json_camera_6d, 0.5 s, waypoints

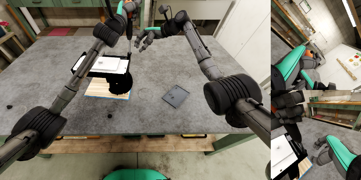R 20 -219 583, -61 68 41, -41 -71 57, 31, tips 15 24 124, 24 69 125, 6 70 126, -10 40 66, -21 39 59. L 32 -335 446, 88 -40 24, 47 74 -49, 0, tips 36 -64 103, 20 -36 70, 6 -35 70, -9 -32 64, -22 -32 59. Base. Camera 530, 0 -64 -77
{"right": {"position": [0.020, -0.219, 0.583], "rotation": [-0.679, -0.184, -0.711, -0.407, -0.711, 0.573], "gripper": 0.031, "thumb": [0.015, 0.024, 0.124], "index": [0.024, 0.069, 0.125], "middle": [0.006, 0.070, 0.126], "ring": [-0.010, 0.040, 0.066], "little": [-0.021, 0.039, 0.059]}, "left": {"position": [0.032, -0.335, 0.446], "rotation": [-0.018, -0.545, -0.838, 0.467, 0.737, -0.489], "gripper": 0.000, "thumb": [0.036, -0.064, 0.103], "index": [0.020, -0.036, 0.070], "middle": [0.006, -0.035, 0.070], "ring": [-0.009, -0.032, 0.064], "little": [-0.022, -0.032, 0.059]}, "base": [0.000, 0.000, 0.000]}

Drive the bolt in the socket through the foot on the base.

{"right": {"position": [0.019, -0.220, 0.584], "rotation": [-0.679, -0.184, -0.711, -0.407, -0.711, 0.573], "gripper": 0.031, "thumb": [0.015, 0.024, 0.124], "index": [0.024, 0.069, 0.125], "middle": [0.006, 0.070, 0.125], "ring": [-0.010, 0.040, 0.066], "little": [-0.021, 0.039, 0.059]}, "left": {"position": [0.031, -0.332, 0.452], "rotation": [-0.022, -0.551, -0.834, 0.469, 0.731, -0.496], "gripper": 0.000, "thumb": [0.034, -0.065, 0.102], "index": [0.021, -0.045, 0.055], "middle": [0.005, -0.043, 0.057], "ring": [-0.009, -0.044, 0.054], "little": [-0.023, -0.042, 0.048]}, "base": [0.000, 0.000, 0.000]}
